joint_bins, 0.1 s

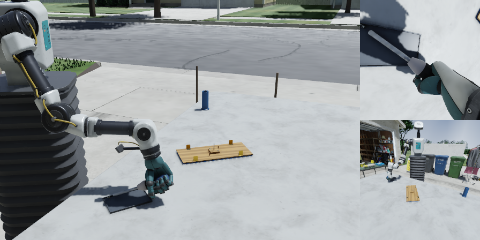R joints 20 16 67 2 -72 -81, 474 -453 39, 5 -76 -65, 34 62 -71, 0, tips 35 64 102, 20 38 67, 6 36 68, -9 33 63, -23 34 56. Torso joints 430. Base. Camera 470 -1457 692, 8 93 -35, 100 -9 -1

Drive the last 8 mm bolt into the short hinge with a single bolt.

127 128 128 129 128 127 0 128 128 128 128 128 128 128 128 128 128 128 128 128 128 128 128 128 128 128
